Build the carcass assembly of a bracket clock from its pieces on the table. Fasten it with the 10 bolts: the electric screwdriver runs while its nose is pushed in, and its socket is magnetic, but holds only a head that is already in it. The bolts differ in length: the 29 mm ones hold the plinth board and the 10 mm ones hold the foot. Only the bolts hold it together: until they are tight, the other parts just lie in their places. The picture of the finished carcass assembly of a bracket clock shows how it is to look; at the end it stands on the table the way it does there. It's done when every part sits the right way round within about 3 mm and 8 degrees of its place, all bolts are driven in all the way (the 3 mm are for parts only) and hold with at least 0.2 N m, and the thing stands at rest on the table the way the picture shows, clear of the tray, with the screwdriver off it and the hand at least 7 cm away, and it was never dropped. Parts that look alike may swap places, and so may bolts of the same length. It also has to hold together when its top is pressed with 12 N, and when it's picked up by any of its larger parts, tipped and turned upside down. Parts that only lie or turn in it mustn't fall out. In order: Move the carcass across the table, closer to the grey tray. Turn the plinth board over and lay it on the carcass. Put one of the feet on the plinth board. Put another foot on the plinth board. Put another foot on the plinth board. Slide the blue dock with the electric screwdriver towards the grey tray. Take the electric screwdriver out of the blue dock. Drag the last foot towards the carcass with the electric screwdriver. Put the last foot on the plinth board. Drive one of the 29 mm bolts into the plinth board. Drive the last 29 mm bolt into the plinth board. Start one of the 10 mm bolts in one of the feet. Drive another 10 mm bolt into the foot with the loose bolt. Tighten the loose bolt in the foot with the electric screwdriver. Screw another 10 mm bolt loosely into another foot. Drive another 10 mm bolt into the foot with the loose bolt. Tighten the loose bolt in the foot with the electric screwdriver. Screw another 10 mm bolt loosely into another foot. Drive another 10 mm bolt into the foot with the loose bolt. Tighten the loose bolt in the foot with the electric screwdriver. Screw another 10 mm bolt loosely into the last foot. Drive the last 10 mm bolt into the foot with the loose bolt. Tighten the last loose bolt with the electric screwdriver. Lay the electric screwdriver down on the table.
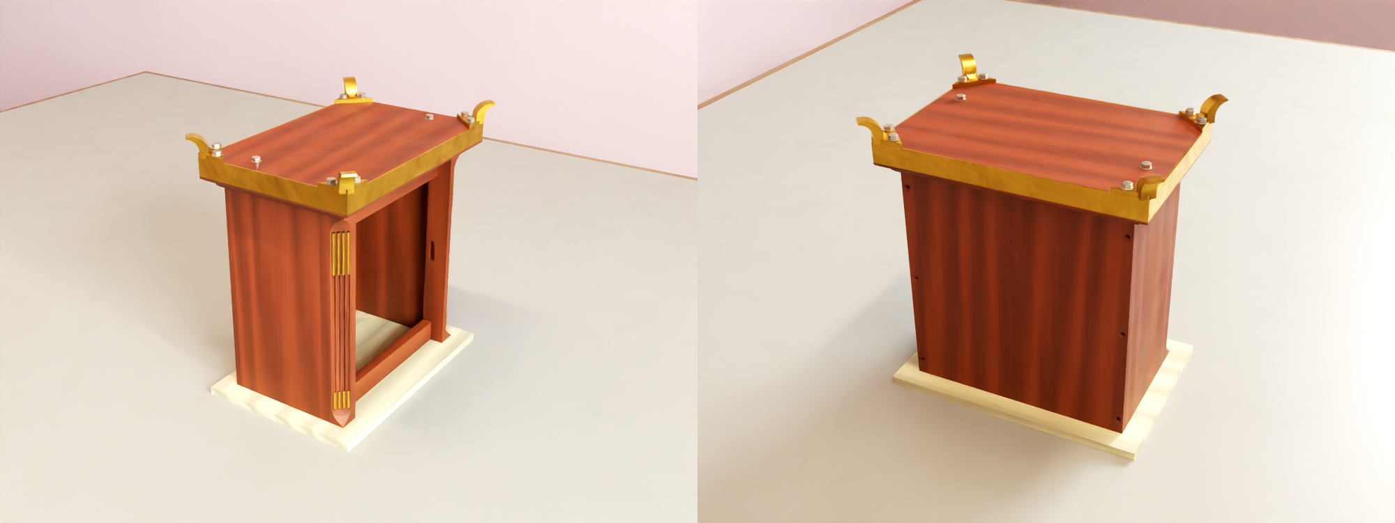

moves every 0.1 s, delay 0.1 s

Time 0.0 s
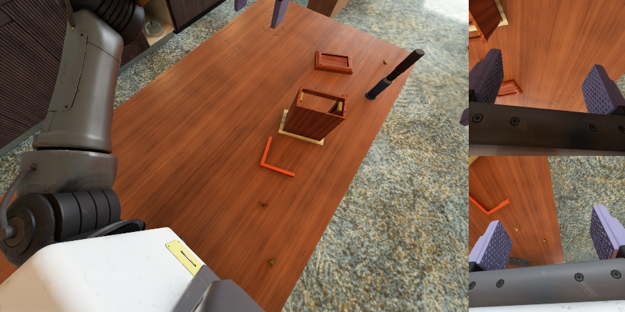C568 R610558283500600500577500436094e610543208 L513555363500600500423500564094e440539341 E539569

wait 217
L507504497500494500500e503496499
L517511493500484500500e509491497
L528517489500474500500e516488495
L536522487500467500500
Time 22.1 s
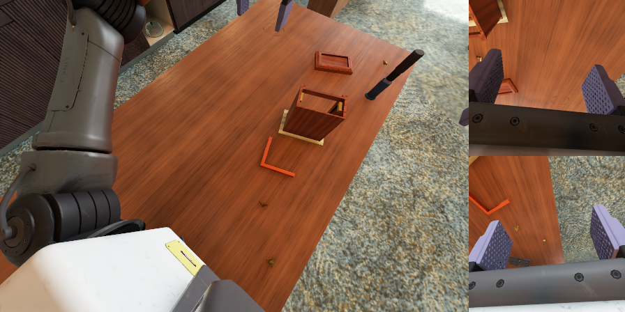C568 R610558283500600500577500436094e610543208 L516557361500600500416500555094e442538341 E539569

L539523486500464500500
L539525486500463500500e531503495
L539524486500463499500
L539524485500463499500
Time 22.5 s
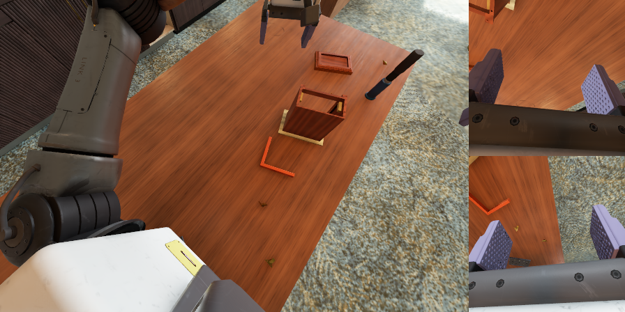C569 R610558283500600500577500436094e610543208 L532567356499600500400499507094e453537339 E539569

L539525485500463500500
L539525485500463500500
L539524485501463500500
L539525485501463500500
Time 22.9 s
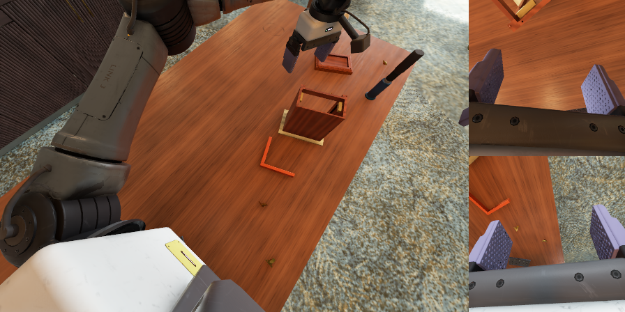C568 R610558283500600500577500436094e610543208 L548578349499600500411499454094e468540335 E539569

L538524486500464499500
L536524486500465499500
L530519489500470500500
L523515492501478500500
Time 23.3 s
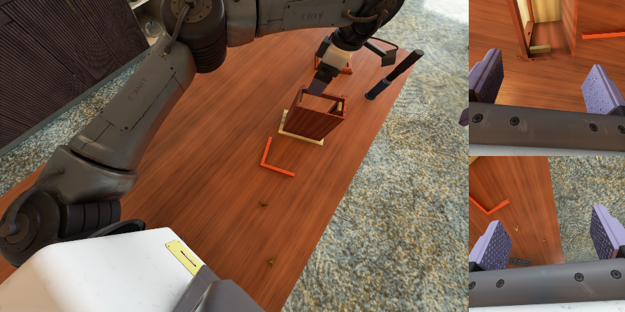C568 R610558283500600500577500436094e610543208 L564588343500600500447499415094e484545328 E539569

L514508495501487499500
hold
L500500501500499500500
hold
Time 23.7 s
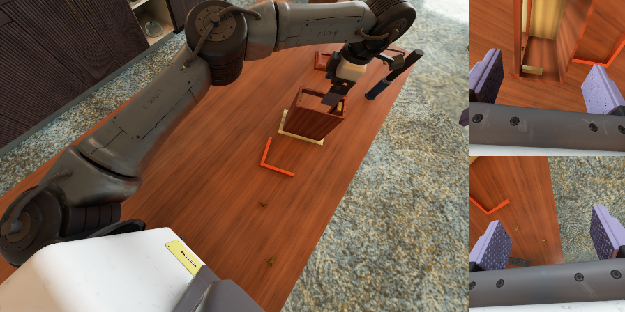C569 R610558283500600500577500436094e610543208 L571592341500600500467500406094e491548324 E539569

L500500500
hold
hold
L500500500
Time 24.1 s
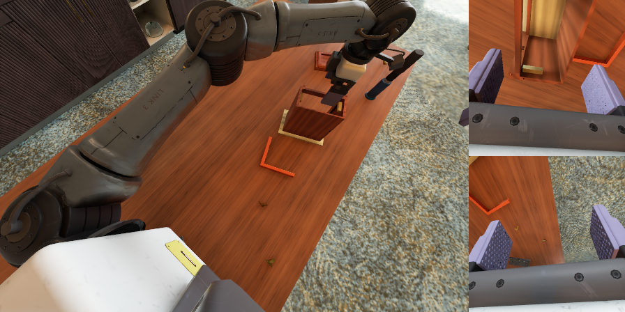C569 R610558283500600500577500436094e610543208 L571592341500600500467500406094e491548323 E539569

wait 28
L500504500
L501513500
L502521499
L503523499
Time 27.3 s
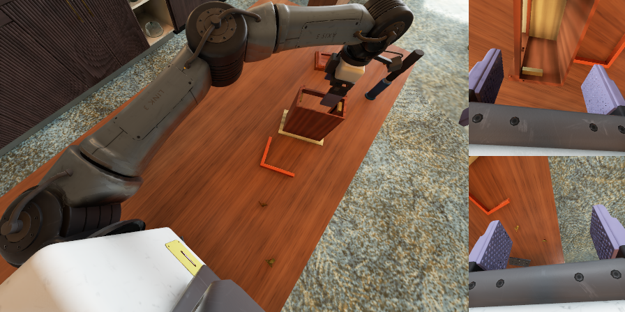C568 R610558283500600500577500436094e610543208 L571594341500600500467500406094e491549324 E539569

L502522500
L501518500
L500516500
L500515500
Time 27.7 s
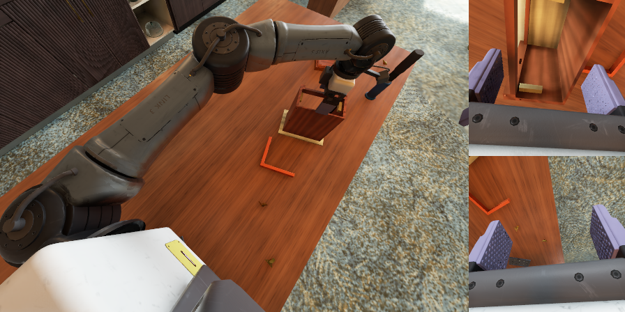C569 R610558283500600500577500436094e610543208 L572603341500600500467500406094e492554324 E539569

L500514501
L500513500
L500512500
hold
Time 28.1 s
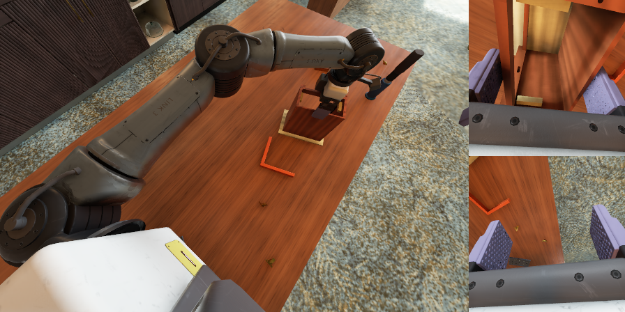C569 R610558283500600500577500436094e610543208 L572609341500600500467500406094e492557324 E539569

hold
L500500500499500500460
L500500500499500500460
L500500500500500500460
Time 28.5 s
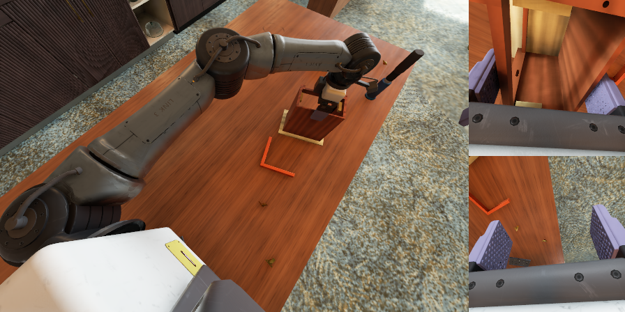C568 R610558283500600500577500436094e610543208 L572611341500600500467499406094e492558324 E539569

hold
L500500500500500500460
L500500500500500500490
L500500500500500500490
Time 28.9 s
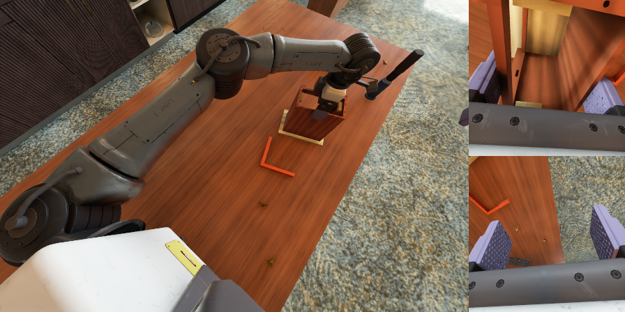C568 R610558283500600500577500436094e610543208 L572611341500600500467499406088e492558324 E539569

L500500500500500500490
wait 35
L500498500
L500490500
L500481499500502500500
L500480498500510500500
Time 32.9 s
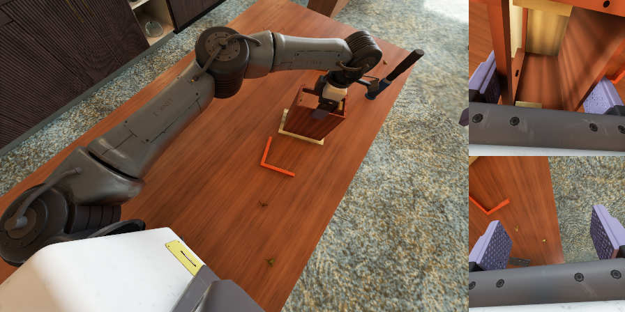C569 R610558283500600500577500436094e610543208 L571609340499600499466499406088e492557324 E539569

L499486495500520499500
L498491493500526500500e496492502
L498493492500528500500
L499494492500528500500
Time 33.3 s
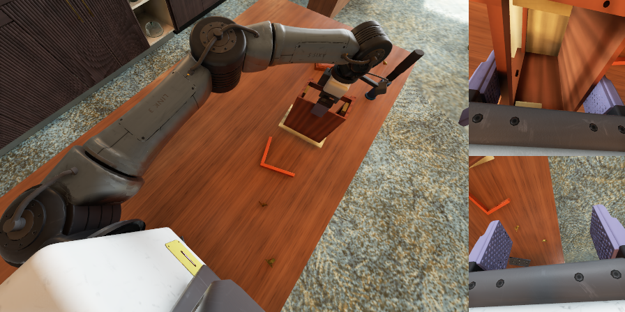C569 R610558283500600500577500436094e610543208 L571604338499600500440499420088e491554325 E539569

L498495492500528500500
L498495492500528500500
L498495492500528500500
L499495492500528500500
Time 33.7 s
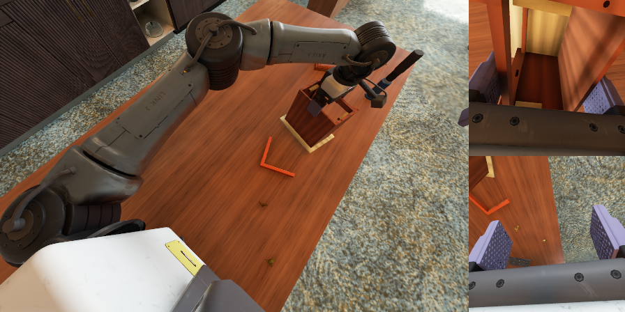C569 R610558283500600500577500436094e610543208 L570602335500600500412500452088e489553326 E539569

L499495492500528500500
L498495492500529500500
L498495492500529500500
L498495492499528500500
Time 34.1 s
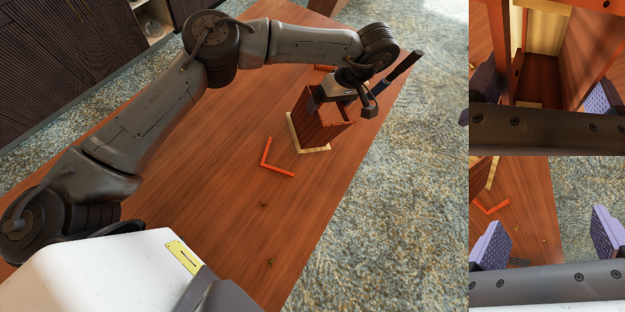C569 R610558283500600500577500436094e610543208 L569601331500600501400500493088e488552327 E539569

L499494492499528500500
L498495492500528500500
L498495492500528500500
L498495492500529500500
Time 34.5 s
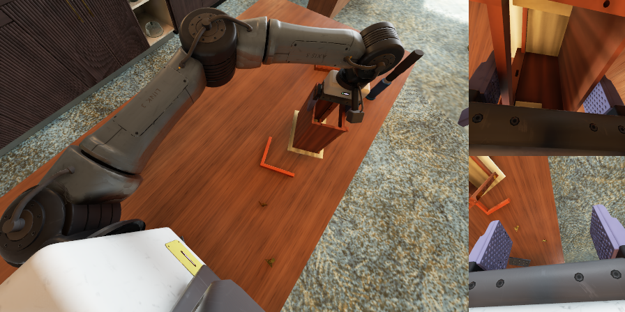C569 R610558283500600500577500436094e610543208 L569599328500600500406500534088e487552327 E539569

L499494492500529500500
L499495492500528499500
L498495492500528500500
L498495492500528500500e498496500
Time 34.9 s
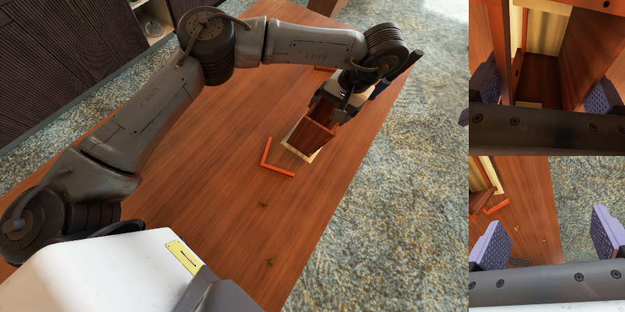C569 R610558283500600500577500436094e610543208 L568597324501600500428500570088e486552328 E539569

L499494491500529500500
L498494492500529500500
L498494492500528500500
L498495492500528500500
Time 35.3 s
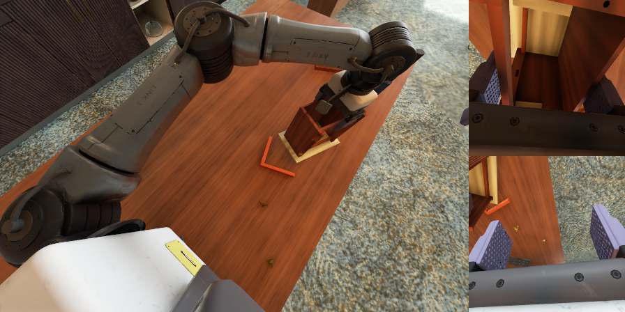C569 R610558283500600500577500436094e610543208 L567594320500600500464500593088e486550328 E539569

L498496492500527500500
L499496493500523500500
L500496495500518500500
L500497497500510500500
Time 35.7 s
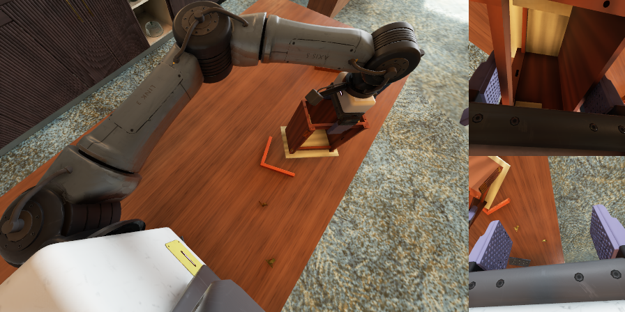C569 R610558283500600500577500436094e610543208 L567593317501600500500500600088e485550328 E539569

hold
hold
L500499501500500500500
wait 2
B500500501
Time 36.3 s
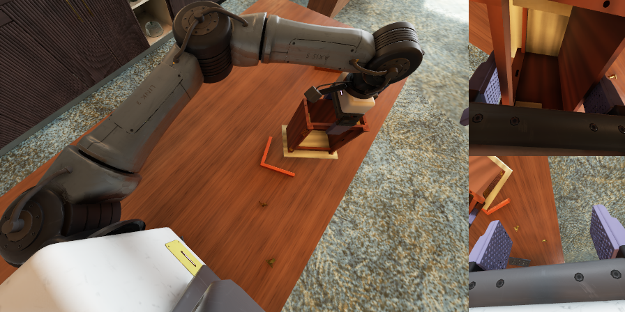C569 R610558283500600500577500436094e610543208 L566593316501600500506500600088e485550328 E539569

B500500506
B500500514
B500500522
B500500530
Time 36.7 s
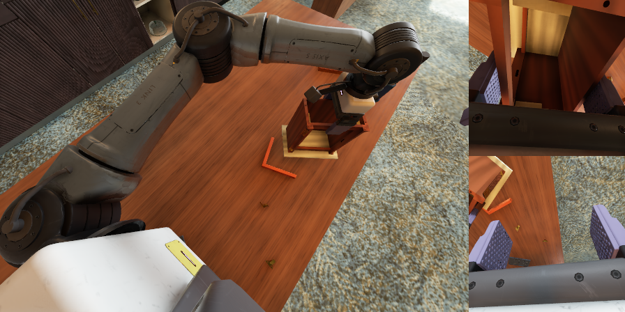C569 R610558283500600500577500436094e610543207 L567593316501600500506500600088e486550328 E539569

B500500537
B500500544
B500500551
B500500557
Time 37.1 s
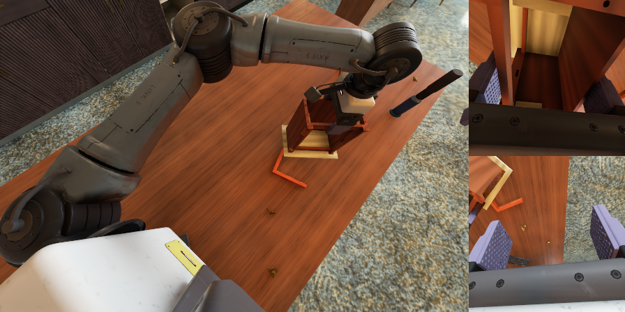C569 R610558283500600500577500436094e610543205 L567593316501600500506500600088e487550328 E539569

B500500562
B500500568
B500500572
B500500576
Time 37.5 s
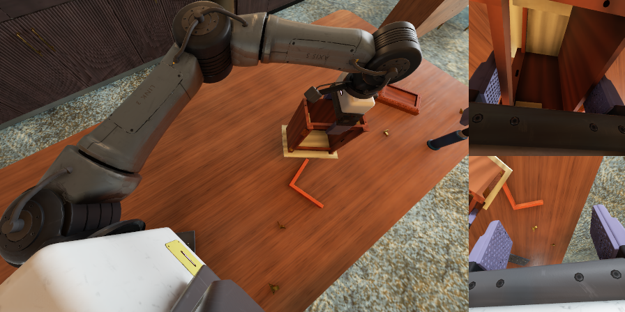C569 R610558283500600500577500436094e610543204 L567593316501600500506500600088e488550328 E539569

B500500579
B500500583
B500500584
B500500585
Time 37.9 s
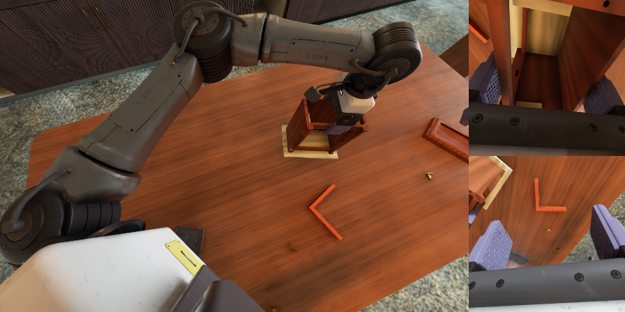C568 R610558283500600500577500436094e610543204 L566593316501600500506500600088e489550328 E539569

B500500586
B500500585
B500500584
B500500582
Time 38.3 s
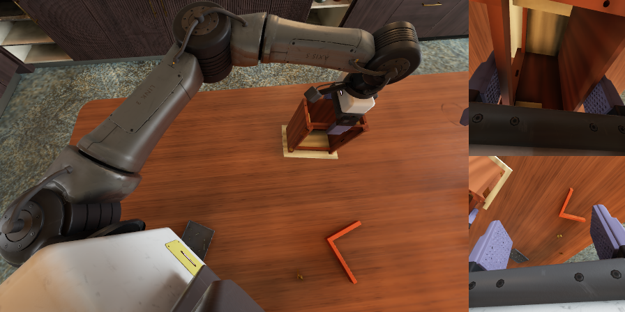C568 R610558283500600500577500436094e610543204 L566593316501600500506500600088e489550328 E539569

B500500580
B500500576
B500500573
B500500568
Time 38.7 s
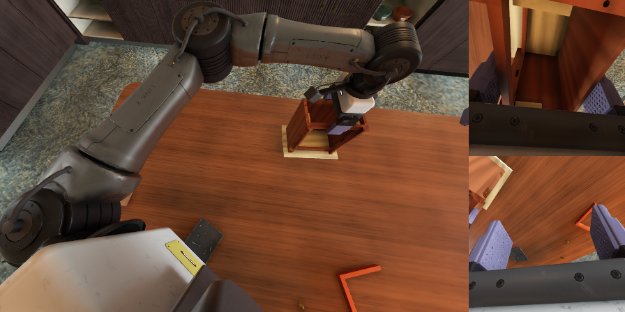C568 R610558283500600500577500436094e610543204 L566593316501600500506500600088e488550328 E539569

B500500563
B500500557
B500500551
B500500545
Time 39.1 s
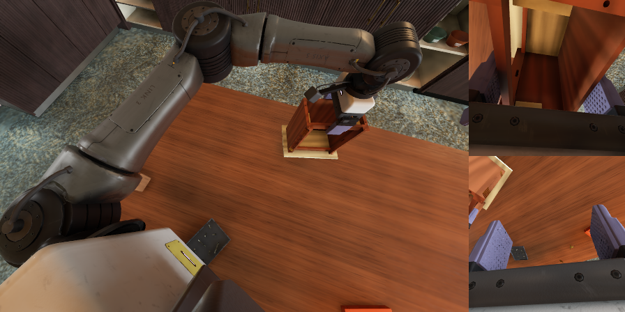C568 R610558283500600500577500436094e610543205 L566593316501600500506500600088e487550328 E539569

B500500537
B500500530
B500500523
B500500515
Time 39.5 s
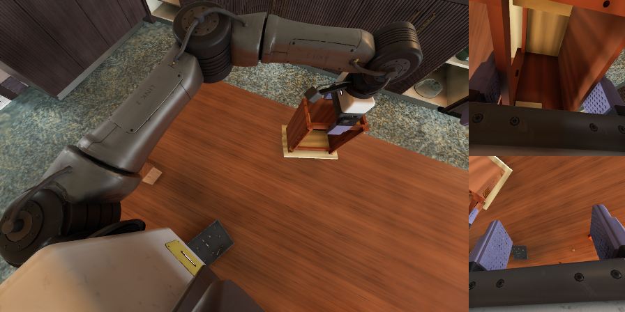C568 R610558283500600500577500436094e610543207 L566593316501600500506500600088e486550328 E539569

B500500507
B494499501
B483496499
B468493500
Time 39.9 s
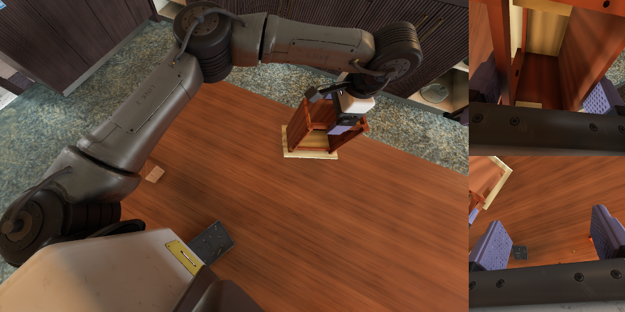C568 R610558283500600500577500436094e610543208 L567593317501600500506499600088e485550328 E539569

B455491500
B446489500
B441487500
B441487501
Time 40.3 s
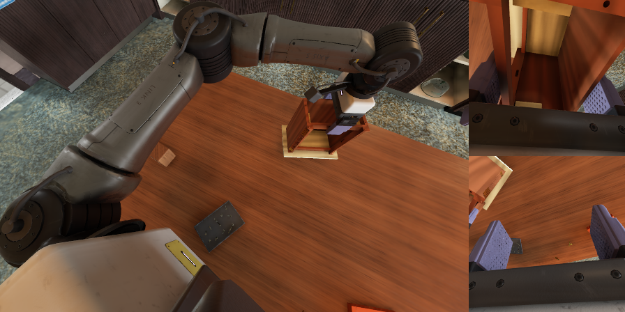C569 R610558283500600500577500436094e612543211 L566593316500600500506500600088e487550331 E539569

B443488500
B450489500
B460491500
B473494500
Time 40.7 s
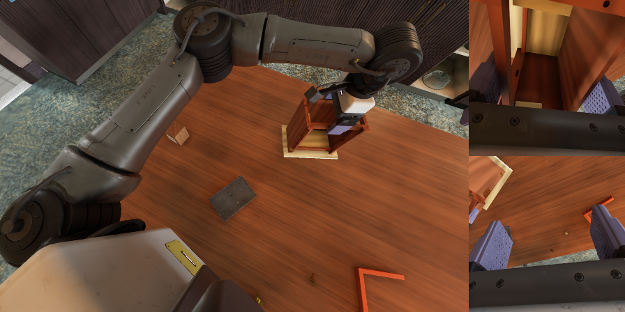C569 R610558283500600500577500436094e612543210 L566593316500600500506500600088e487550331 E539569

B488498500
hold
hold
hold
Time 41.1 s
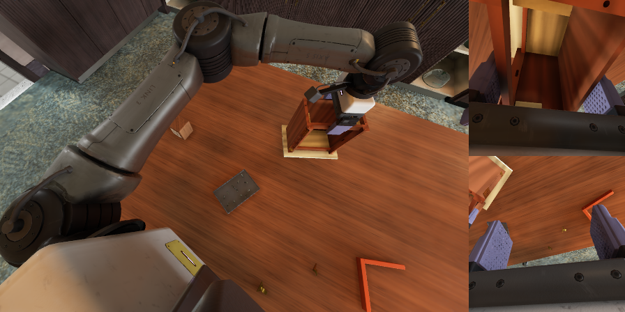C568 R610558283500600500577500436094e610543207 L566593316501600500506500600088e485550328 E539569

hold
hold
hold
hold
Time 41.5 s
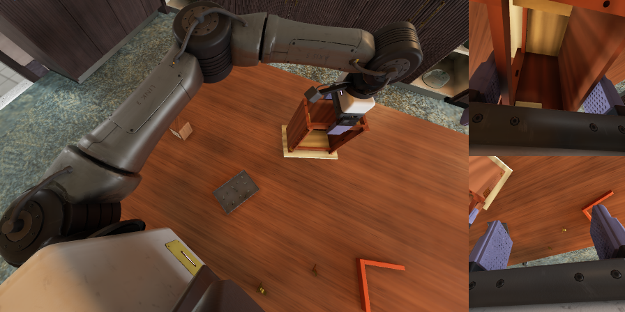C569 R610558283500600500577500436094e610543208 L566593316501600500506500600088e485550328 E539569

hold
hold
hold
hold
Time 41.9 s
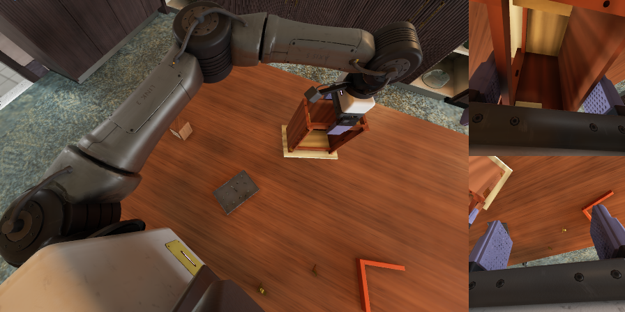C569 R610558283500600500577500436094e610543208 L566593316501600500506500600088e485550328 E539569

hold
E497500
E480500
E456500
E438500
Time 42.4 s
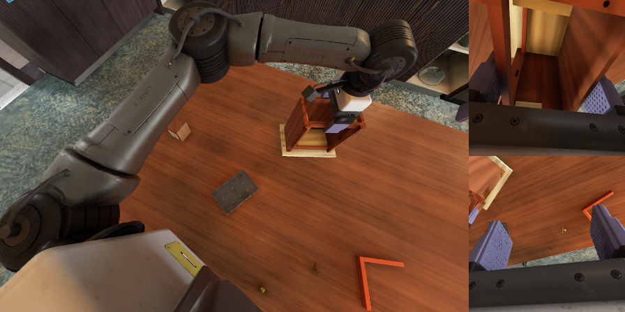C569 R608558287500600500579500439094e611543212 L563593319501600500502500600088e482550328 E537569

E440500
hold
hold
hold
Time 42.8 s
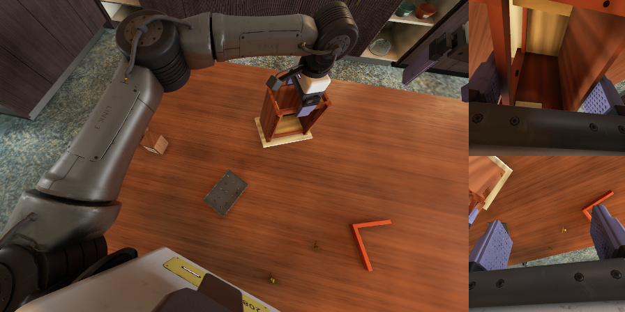C569 R594558311500600500591500458094e614543238 L543593332501600500480500598088e462550322 E524569

hold
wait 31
L501501500
L503511500500498500500
L505522499500496500500
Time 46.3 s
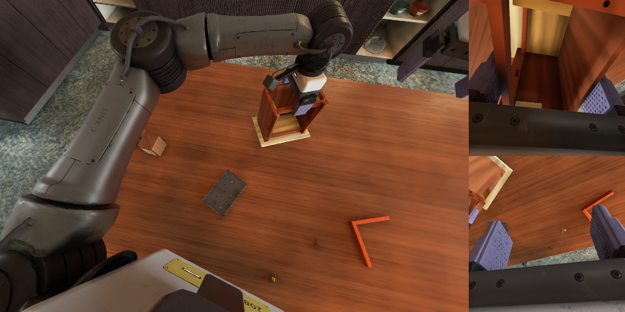C569 R593558312500600500591500459094e614543239 L542593332501600500479500598088e461550321 E523569

L505527499500496500500
L504527499500496500500
L503523499
L501518499
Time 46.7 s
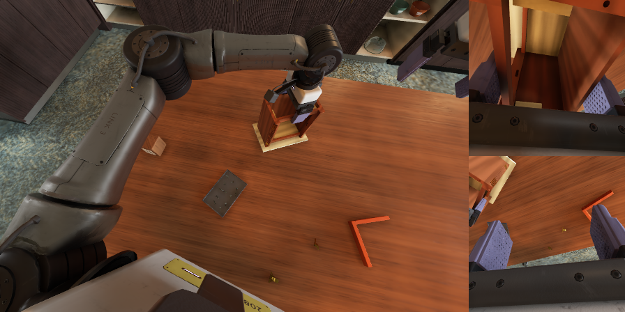C569 R593558312500600500591500459094e614543240 L544604332501600501473500596088e463556321 E523569

L501511500
L500507501
L500504501
L500503500
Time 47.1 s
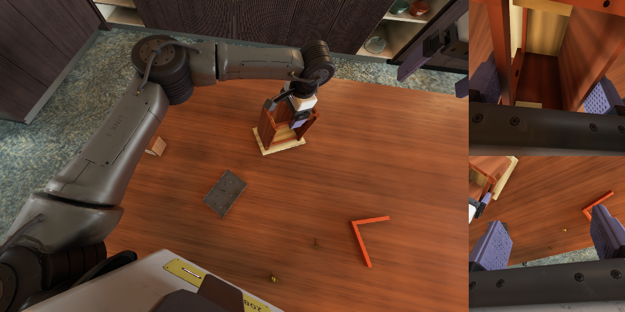C569 R593558312500600500591500459094e614543240 L545610332501600501473500596088e463559322 E523569

hold
L500500500
hold
hold
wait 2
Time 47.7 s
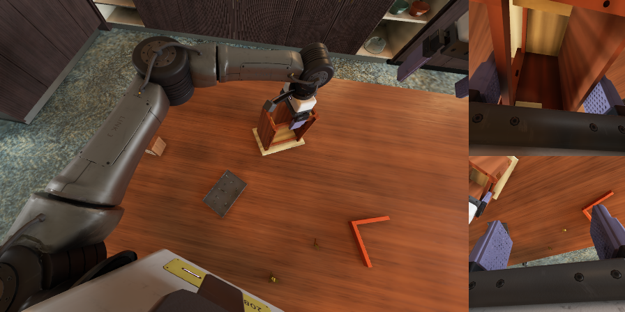C569 R593558312500600500591500459094e614543239 L545611332500600501473499596088e463560321 E523569

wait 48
L500501500500500500514
hold
hold
hold
hold
L500494500
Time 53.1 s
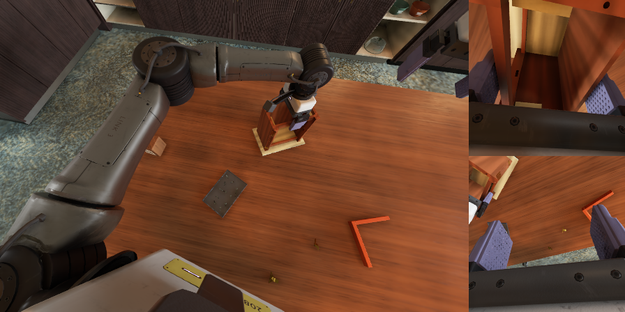C569 R593558312500600500591500459094e614543239 L545611332500600501473499596094e463560321 E523569

L500485500
L500478500
L501477500
L501480500
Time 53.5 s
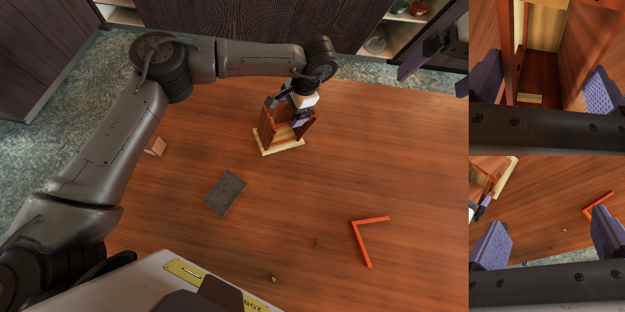C568 R593558312500600500591500459094e614543239 L545606332500600501473499596094e463557321 E523569

L500483500
L500490500
hold
hold
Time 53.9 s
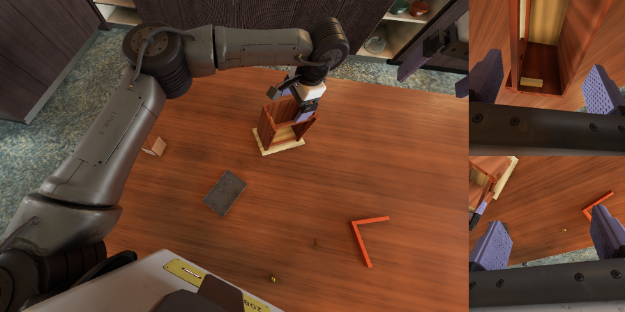C568 R593558312500600500591500459094e614543239 L545599332500600501473499596094e463553321 E523569

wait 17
L500499500
L501497499499499498500
L504493497498497495500e496493500
L508488495496494492500
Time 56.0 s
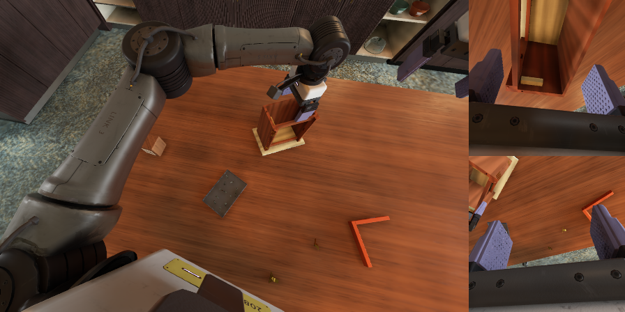C569 R593558312500600500591500459094e614543239 L545598331501600500472500596094e463553321 E523569

L511481493495492489500e492486501
L513474491493490485500e489482501
L515466489490487482500e486479500
L516461486487485480500e484480500
